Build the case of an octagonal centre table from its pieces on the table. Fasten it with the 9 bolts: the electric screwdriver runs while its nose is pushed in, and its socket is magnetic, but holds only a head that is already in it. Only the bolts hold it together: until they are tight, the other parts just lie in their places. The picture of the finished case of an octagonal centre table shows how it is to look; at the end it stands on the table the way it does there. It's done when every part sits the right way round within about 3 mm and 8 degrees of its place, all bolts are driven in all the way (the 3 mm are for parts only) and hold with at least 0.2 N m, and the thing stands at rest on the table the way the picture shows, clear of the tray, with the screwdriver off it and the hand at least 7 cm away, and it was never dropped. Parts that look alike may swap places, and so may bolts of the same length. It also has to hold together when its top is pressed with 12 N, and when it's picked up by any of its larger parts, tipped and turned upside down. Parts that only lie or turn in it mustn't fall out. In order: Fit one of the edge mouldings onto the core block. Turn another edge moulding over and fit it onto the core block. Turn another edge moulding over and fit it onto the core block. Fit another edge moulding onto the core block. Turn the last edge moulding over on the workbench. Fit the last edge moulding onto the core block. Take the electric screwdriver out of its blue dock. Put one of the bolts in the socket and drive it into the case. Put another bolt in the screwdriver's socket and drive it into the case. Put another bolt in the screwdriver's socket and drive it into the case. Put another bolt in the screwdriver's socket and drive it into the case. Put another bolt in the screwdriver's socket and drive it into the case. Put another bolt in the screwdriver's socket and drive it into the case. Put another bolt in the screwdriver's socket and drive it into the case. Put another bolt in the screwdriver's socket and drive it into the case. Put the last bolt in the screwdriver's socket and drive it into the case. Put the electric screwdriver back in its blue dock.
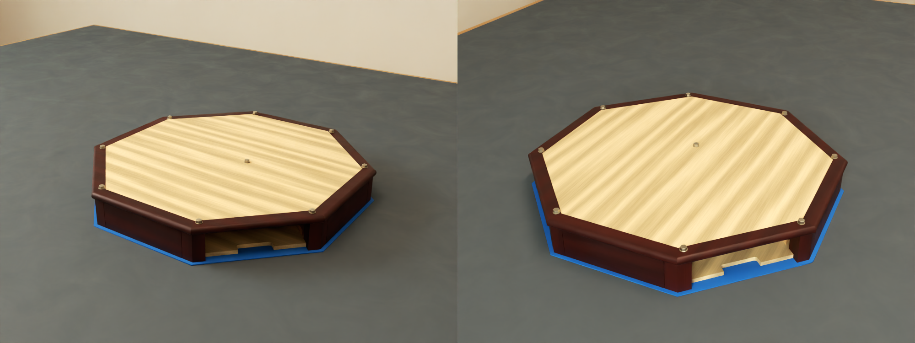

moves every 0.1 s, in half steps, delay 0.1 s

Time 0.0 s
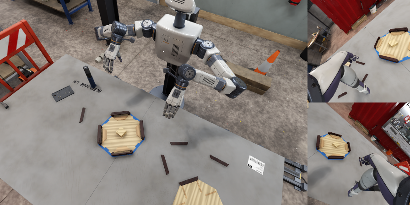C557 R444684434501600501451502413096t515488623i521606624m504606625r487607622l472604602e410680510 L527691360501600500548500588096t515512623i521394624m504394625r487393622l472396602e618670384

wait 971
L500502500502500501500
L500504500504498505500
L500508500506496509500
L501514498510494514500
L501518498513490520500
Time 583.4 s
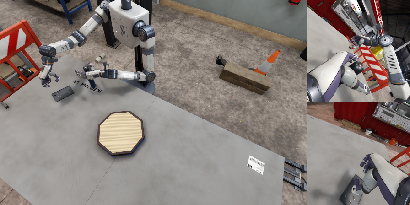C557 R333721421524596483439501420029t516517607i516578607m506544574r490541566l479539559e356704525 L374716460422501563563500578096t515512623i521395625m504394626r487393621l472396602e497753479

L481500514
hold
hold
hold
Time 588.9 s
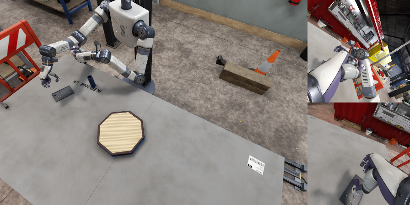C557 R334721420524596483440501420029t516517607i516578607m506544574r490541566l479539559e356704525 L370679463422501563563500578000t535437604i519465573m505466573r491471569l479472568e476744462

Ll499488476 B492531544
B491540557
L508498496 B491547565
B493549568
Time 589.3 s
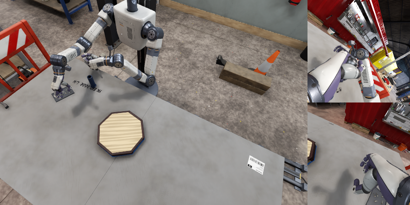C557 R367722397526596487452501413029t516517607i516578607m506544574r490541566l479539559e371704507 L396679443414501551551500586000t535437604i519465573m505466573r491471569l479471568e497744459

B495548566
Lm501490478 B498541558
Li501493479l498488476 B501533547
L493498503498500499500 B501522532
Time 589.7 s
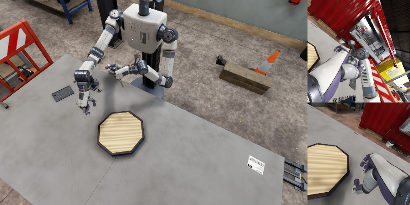C557 R415721370528596492468501405029t516517607i516578607m506544574r490541566l479539559e399704478 L435679421406501535535500594000t535437604i519465573m506466573r491471569l479471568e532744455

B500509514
L493498507
hold
hold
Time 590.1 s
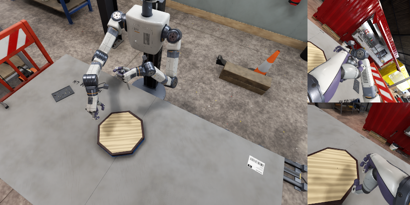C557 R424721365528596493472501404029t516517607i516578607m506544574r490541566l479539559e408704470 L442679417405501531531500595000t535437604i519465573m506466573r491471569l479472568e542744455

Lm500490478
hold
Li502492479
Lt498489493
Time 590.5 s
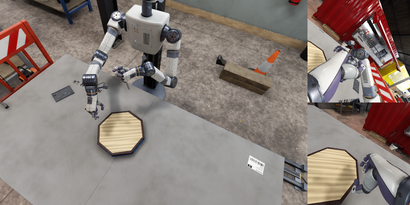C557 R424721365528596493472501404029t516517607i516578607m506544574r490541566l479539559e407704471 L442679417405501531531500595000t535437604i519465573m506466573r491471569l479472568e542744455

hold
hold
hold
hold
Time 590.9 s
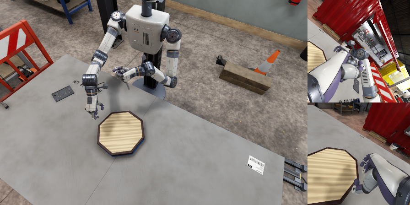C557 R424721365528596493472501404029t516517607i516578607m506544574r490541566l479539559e408704471 L442679417405501531531500595000t535437604i520465573m506466573r491471569l479472568e542744455

hold
hold
hold
hold
Li501492480
hold
hold
hold
hold
hold
hold
Lt497489493
hold
Lm499490479
hold
hold
Lm500490479
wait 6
R499500502t500501500 L500496500
R486504510i500499500 L500482500
R470510524t500502500i500497500 L497464501
R447518541501498503500t500502500m500500499r500500499 L492440495496500502500e491466451
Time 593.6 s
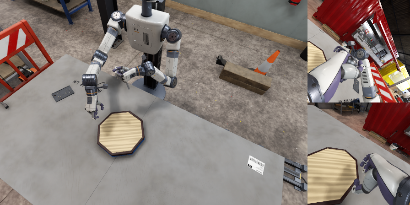C557 R423722366528596493472501404028t516517607i516577607m506544574r490541566l479539559e407704471 L442678417405501531531500595000t535437603i520465573m505466573r491471569l479472567e541744454

R432522553501496503500t500504499i500496499m500500497r500500497l500500498 L484424485495500504500e490452436
R420526560501496503500t501505499i501496499l500500497 L471428464492500504500
R417528561501496503500m500500497r500500497 L456442447491500506500r499490478e469450446
R413528563502496504500t500503500i500498500m500500497r500500497l500500497 L443468437491500506500e470458459
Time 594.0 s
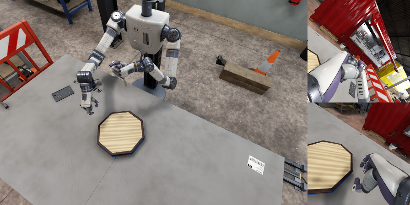C557 R411726375527596493474500403022t516521606i517573607m506544572r490541564l479539558e398711479 L439665414405499531531504595000t535437603i520465573m505467573r491471569l479472567e538736444

R413526563503496502500t500501500m500500497r500500497 L443486434493500507500e481462464
R415522564502496501500t500503500i500497500m500500497r500500497l500501498 L454496443
R416520562501496503500i500498500m500500497r500500497l500501498 L468498458496498502500e489480483
R416520562501496503500t500503500i500497500m500500497l500501498 L483500479
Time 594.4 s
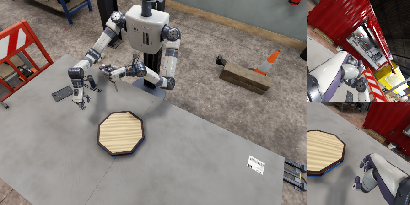C557 R394731387525597495476501403018t516524606i517570607m506544568r490541560l479539555e388716491 L429660402405495532531510594000t535437603i520465573m505467572r491471569l479472567e533728437

R418522563502496504500t501502500m500500497r500501498l500501498 L493500493
R417528565502496504500t501503500i500497500m500501498
R418530563l500501499 Ll499487477
R415530564501496503500t500503499i500497499r499501499 Lm501490480
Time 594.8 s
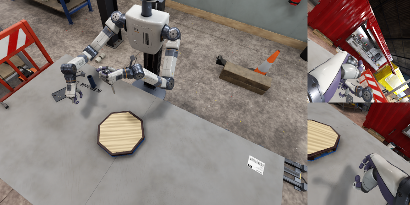C557 R378735400523597496479501402013t517528606i517567607m506544564r490541558l479541552e380718503 L426660399405495531531511595000t535437603i520465573m505467572r491471569l479472567e532727436

R415526564501496503500i500498500 L500500500500500500500
R414524566502496504500t500502499i500498500 Lt498489493
R412526564502496504500t500501500
R416532559t500502500i500498500 Lm500490480
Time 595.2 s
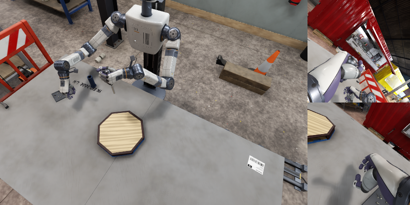C557 R361741413521598497482501402008t517531605i518564606m506545564r489542557l478541552e374719514 L426660399405495531531511595000t535437603i520465573m506466572r491471569l479472567e532727436

R417540558501496503500t501503500i501497500m500500499
R422548557501496503500r500501499 Lr499489479
R427556557502496504500t500503500i500497500l500500499 Ll498488477
R439556549t500503500
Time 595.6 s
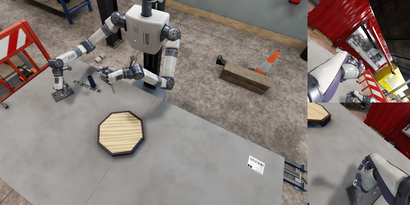C557 R344749424519598498484502401004t518534605i519561606m506545563r489542557l478541552e370719522 L426660399405494531531511595000t535437603i520465573m506466572r491471569l479472567e532727436

R453554539501498503500i500498500 Lt498489493
R470548524t500498501i500501501m500499508r500498507l501498506
R486544510
R499528502
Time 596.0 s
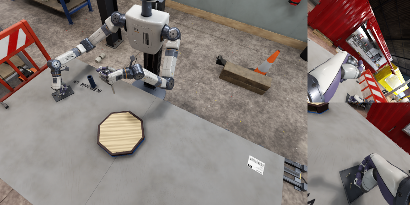C557 R334759432518598499486502401001t518536605i518559607m506544565r490542558l479541552e370719526 L426660399405495531530511595000t535437603i520465573m506467572r491471569l479472567e532727436

R500512500m500500502l500500502 Lt498489493i501492479
Rm500500502r500500502l500500502
Rm500500502
Rm500500502r500500502l500500502 Lm499490480l499487477
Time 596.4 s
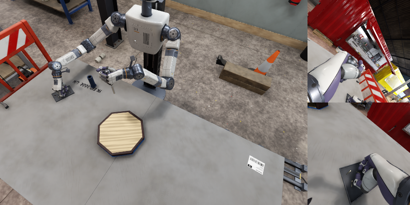C557 R334763432518598499486502401004t518534606i518561607m506543572r490541564l479539558e370720526 L426660399405494531531511595000t535437603i520465573m506467572r491471569l479472567e532727436

Rm500500502
Rr500499501 Lt499489493
hold
hold
Li501492480m500490480
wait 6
Lt497489494
hold
hold
Ll498488477
hold
Lt498489492
hold
R501502498500498500500
R501504498500496500500
R501506498
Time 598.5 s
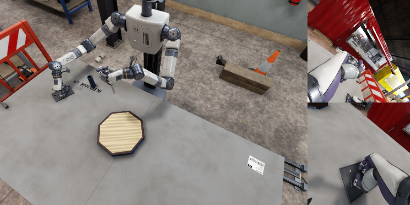C557 R334763432517598499486502401004t518533606i518561607m506543574r490540566l479539560e370720526 L426660399405494531530511595000t536437603i520465573m505467572r491471569l479472567e532727436

R500508500 Ll499487477
hold
hold
Rt500499501
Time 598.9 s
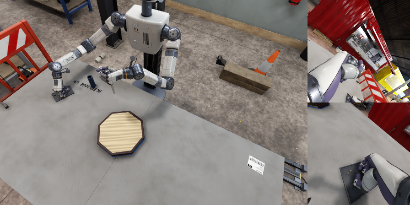C557 R334764432518598499487502401003t518534606i518561607m506543574r490540566l479539560e371721525 L426660399405494531530511595000t536437603i520465573m505467572r491471569l479472567e532727436

hold
hold
Ri499500501
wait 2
Lm500490481
Rt500504500i501495500
hold
Rt500504500i501495500
Ri500495500
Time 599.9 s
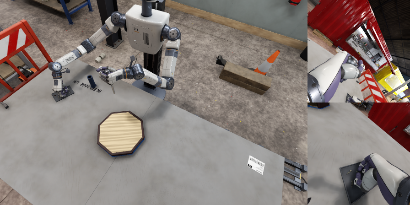C557 R334764432518598499487502401000t518537606i519556608m506543574r490540566l479539560e371721525 L426660399405494531530511595000t536437603i520465573m505467572r491471569l479472567e532727436

R502502501i500495500 Lr499489480l498487478
Rt499501500
Rt499503500
Rt500499500
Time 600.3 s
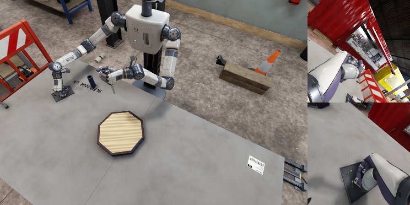C557 R334764432518598499487502401000t517538606i519552608m506543574r490540566l479539560e371721525 L426660399405494531530511595000t536437603i520465573m505466572r491471569l479472567e532727436

Rt501501499i501497499m500500499r500500499l500500499
Rt501502499i501496498m500500497r500500497l500500497
R500500500t501504498m500500497
R500496500m500500497r500500497l501500497
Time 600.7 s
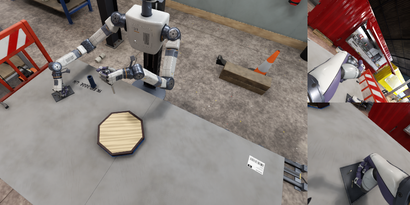C557 R334764432518598500487502401000t518538606i520551608m506543572r490540564l479539558e371721525 L426660399405494531530511595000t536437603i520465573m505466572r491471569l479472567e532727436

R500490500i500496498m500500497r500500497l501501498
R500482500m500500497l501501498 Li501492481
R500480500m500500497r500501497l500500498
Rm500500497l500500498
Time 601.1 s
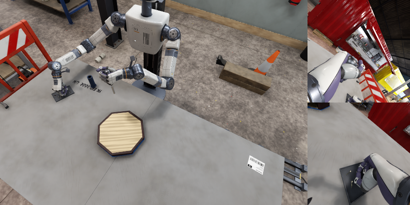C557 R334762432517598500487502401000t518538606i519551608m506543568r490540561l479540555e370720525 L426660399405494531531511595000t536437603i520465573m505466572r491471569l479472567e532727436

Rm500500497r500501497l500500498
R499498502m500500497r500501497l500501498
hold
Rm500501498r500501498l500501499
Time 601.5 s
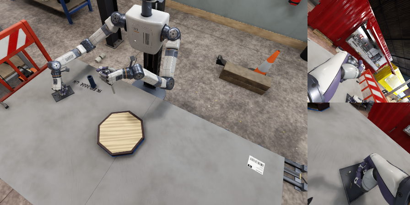C557 R334761432518598500487502401000t518538606i519551608m506544564r490541557l479541552e370720526 L426660399405494531530511595000t536437603i520465573m505466572r491471569l479472567e532727436

Rr500501499
Rm500501499
Rr500501499
hold
hold
Lr498489480
hold
hold
hold
Lr499489480l499487478
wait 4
R503498499t500504498
R509484497500492500500
R519470493500482500500
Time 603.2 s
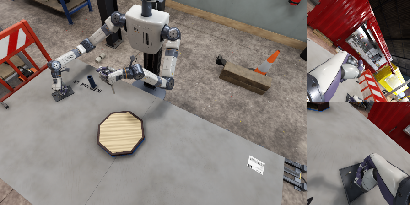C557 R334761432518598500488502401000t518538606i519551608m506545563r490543556l478541551e370720526 L426660399405494531531511595000t536437603i520465573m505466572r491471569l479472567e532727436

R529458488500472500500
R539456488500464500500i501496497
R543456485499460502500
R546458485498460503500
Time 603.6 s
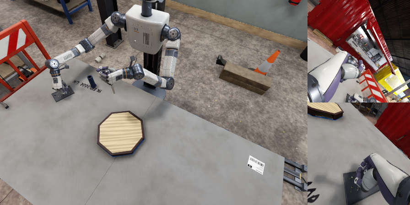C557 R340753430517599503508502400000t518538606i519551608m506545563r490543556l478541551e369717523 L426660399405494531530511595000t536437603i520465573m505466572r491471569l479472567e532727436

R548462486498460506500
R550464485497462508500 Ll498488478
R552468486495462511500
R554474487493464514500
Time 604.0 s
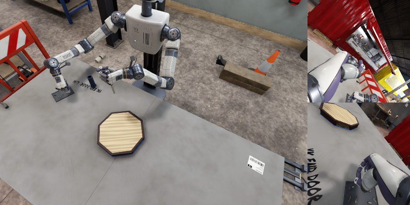C557 R349746427511599505534501406000t518538606i519551608m506545563r490543556l478541551e369715518 L426660399405494531530511595000t536437603i520465573m505466572r491471569l479472567e532727436

R552476486492464516500
R551478488489466517500
R548480489486468517500 Lt499490494r499489480
R546482492485470519500
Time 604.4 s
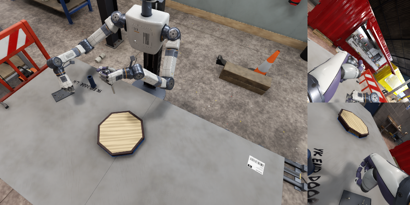C557 R359741424499600500555501417000t518538606i519551608m506545563r490543556l478541551e370715516 L426660399405494531531511595000t536437603i520465573m505466572r491471569l479472567e532727436

R543480492482470520500 Ll499487478
R542480491481472518500
R543482492480472520500
R545484494478472519500
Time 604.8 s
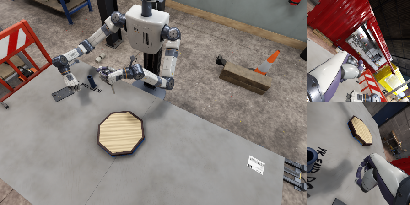C557 R367737422486598486571500429000t518538606i519551608m506545563r490543556l478541551e370717518 L426660399405494531531511595000t536437603i520465573m505467572r491471569l479472567e532727436

R542484494476472518500 Lt498489493
R540484493477472516500
R540482493476472515500
R542482494476472515500
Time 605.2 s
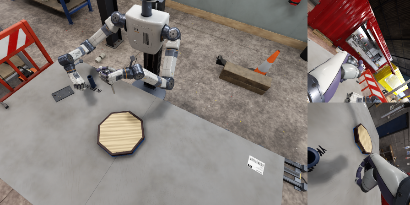C557 R376734420478592468583500445000t518538606i519551608m506545563r490543556l478541551e371719520 L426660399405494531531511595000t536437603i520465573m505467572r491471569l479472567e532727436

R540480493474474514500
R540482493472474513500
R543482492471478512500 Lt497489494
R544482491468480512500
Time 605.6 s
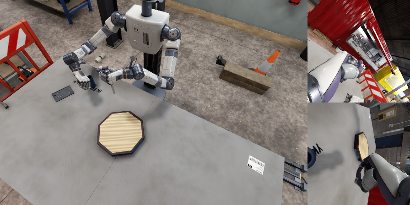C557 R384730418478582448592500461000t518538606i519551608m506545563r490543556l478541551e372721523 L426660399405494531531511595000t536437603i520465573m505467572r491471569l479472567e532727436

R548480489467486514500
R551480488464490515500
R554480487462496514500 Lm500489481
R554480487462498511500 Lt498489492l498487478
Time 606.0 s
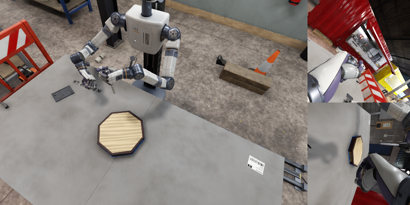C557 R393725415476565428595501469000t518538606i519551608m506545563r490543556l478541551e375726526 L426660399405494531531511595000t536437604i519465573m505467572r491471569l479472567e532727436

R554480487462500511500
R554480487462500511500
R555482486461500512500
R555482486462500511500
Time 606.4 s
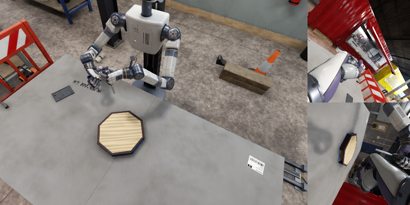C557 R404721411472543414595500469000t518538606i519551608m506545563r490543556l478541551e380732529 L426660399405494531531511595000t536436603i519465573m506466572r491471569l479472567e532727436

R551482488465500510500
R542484491470500509500
R525490495481500507500 Li502492481
hold
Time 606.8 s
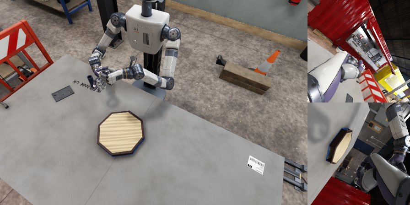C557 R413717409469521407595500469000t518538606i519551608m506545563r490543556l478541551e387739531 L426660399405494531531511595000t536436603i520465573m506466572r491471569l479472567e532727436

hold
R500500500
Li501492481
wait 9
Rt501504498
hold
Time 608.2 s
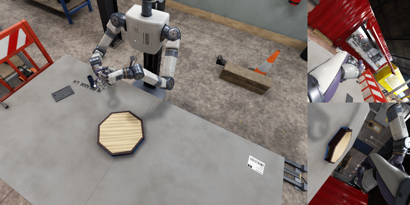C557 R413716409469519407595500469000t518538606i519551608m506545563r490543556l478541551e388740531 L426660399405494531531511595000t536436603i520465573m506467572r491471569l479472567e532727436

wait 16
Lt497490494i501492482
hold
Ll499487479
Lm499489481
hold
hold
hold
Lt498490494
hold
Ll498487479
hold
hold
Lm500489481
hold
hold
hold
hold
hold
Li501492481
hold
hold
hold
hold
hold
hold
hold
L502498501t499490493
L511498498498504499500
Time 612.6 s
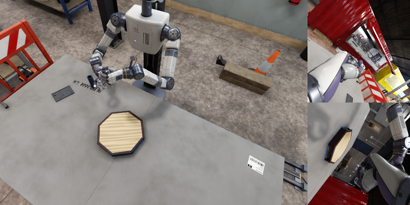C557 R413716409469519407595500469000t518538606i519551608m506545563r490543556l478541551e388740531 L426660399405494531531511595000t536437603i519465573m505466573r491471569l479472567e532727436

L526498493498508499500m500490481
L546498485498516499500
L563498481499522497500t498490494
L572500478499526497500
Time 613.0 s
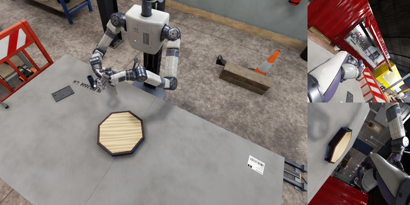C557 R413716409469519407595500469000t518538606i519551608m506545563r490543556l478541551e388740531 L432661397408495538537511592000t536436603i519465573m505467572r491471569l479472567e537725434

L570506477498526499500
L555512481498522499500
L538516486500518500500
L519514493l498487478
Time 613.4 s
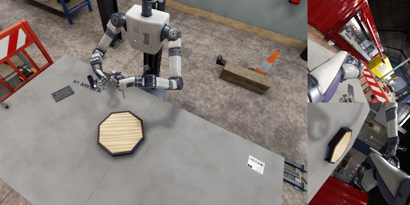C557 R413716408469519407595500469000t518538606i519551608m506545563r490543556l478541551e388740531 L445662394415495552551511585000t536436603i519465573m505467572r491471569l479472567e548722432

hold
hold
Lt497490494
L499498502498500499500
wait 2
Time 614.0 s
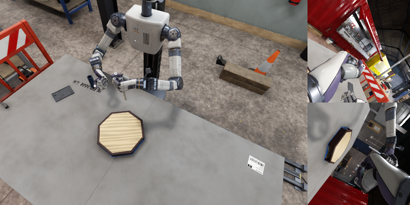C557 R413716409469519407595500469000t518538606i519551608m506545563r490543556l478541551e388740531 L446664394416495554554511584000t536436603i519465573m505467572r491471569l479472567e548723432

L502498501i502492481
Ll499487478
hold
hold
hold
hold
hold
hold
hold
hold
hold
Lt498490494
hold
Ll498487478
hold
hold
hold
hold
Li501492481
hold
hold
hold
hold
Lt498489493
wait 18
Rt501504499
hold
hold
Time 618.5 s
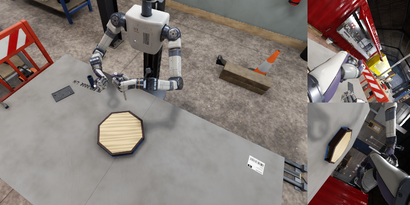C557 R413716409469519407595500469000t518538606i519551608m506545563r490543556l478541551e388740531 L447664394416495554554511584000t536436603i519465573m505467572r491471569l479472567e548723432

hold
hold
hold
Lm501489481
hold
hold
Lm500489481
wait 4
Rt500504498 Li502492481
Lt498489492
hold
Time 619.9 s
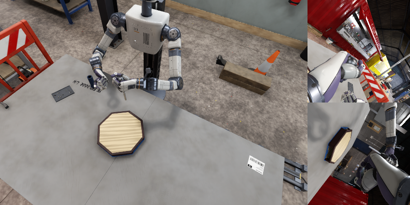C557 R413716409469519407595500469000t518539606i519551608m506545563r490543556l478541551e388740531 L447664394416495554554511584000t536436603i520465573m506467572r491471569l479472567e548723432

Lm499489481r499489481
hold
Lt498490494
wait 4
R502500501498496499500 L496494502
R502500501499488497500 L488480507498504499500t497490494
R499500502499480497500 L472466517498506499500
R496500502501474496500 L448462533498510499500
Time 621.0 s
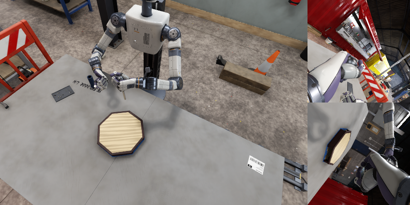C557 R414716408474519405596499473000t518539606i519551608m506545563r490543556l478541551e386738531 L445661394417494556555512583000t536436603i520465573m505467572r491471569l479472567e547723432

R496500502499476497500 L427470545498512499500m500489481
L413482556497514501500
R499498502 L408494559497514501500
R502498501 L407498558497512501500i501492481e442488498
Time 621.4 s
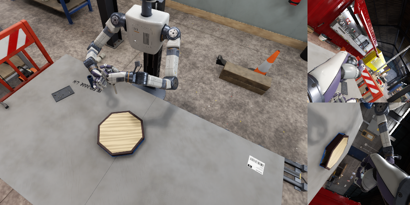C557 R414716409487519403599498486000t518539606i519551608m506545563r490543556l478541551e379732532 L431657404422495563562513578000t536436603i520465573m505467572r491471569l479472567e537719429

L405498557498512499500e457470486
L405498557498512499500r498489481e462460482
L407506554498512499500e451468494
L419524547497512501500
